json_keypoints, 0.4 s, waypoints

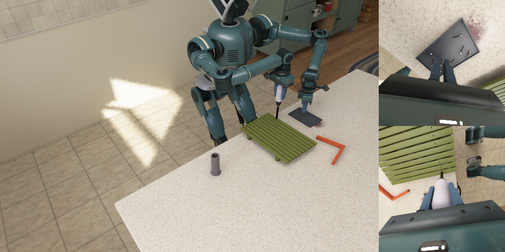R 426 -17 184, 1 0 -100, -100 0 -1, 33. L 472 141 43, 0 0 -100, 62 -79 0, 9. Base. Camera 1204 -991 1010, -67 38 -64, 56 83 -9
{"right": {"points": [424.7, -17.6, 303.6, 452.3, -17.4, 183.8, 399.0, -17.6, 183.4]}, "left": {"points": [471.9, 140.6, 163.0, 481.0, 129.3, 43.0, 462.8, 152.4, 43.1]}, "base": [0.0, 0.0, 0.000]}

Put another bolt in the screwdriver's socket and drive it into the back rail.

{"right": {"points": [425.0, -17.8, 299.4, 435.8, -17.5, 179.5, 415.8, -17.5, 179.4]}, "left": {"points": [469.5, 138.1, 159.9, 479.0, 126.9, 39.9, 460.1, 149.8, 39.9]}}
